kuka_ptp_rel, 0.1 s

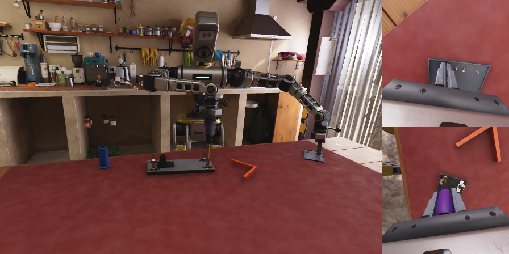R joints 88 12 -92 90 -92 87 -47, 425 12 926, 1 1 -100, 82 57 1, 30. L joints 43 86 -77 65 99 -52 37, 305 658 776, 6 9 -99, 86 -51 0, 2. Torso joints 405. Base. Camera 1499 -140 1274, -96 6 -29, 5 100 3

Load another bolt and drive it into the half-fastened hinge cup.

R: PTP_REL {A1 -0.13, A2 -0.04, A3 -0.10, A4 -0.06, A5 -0.12, A6 -0.12, A7 -0.01}
R: GRIP(0.0)
L: GRIP(0.4)
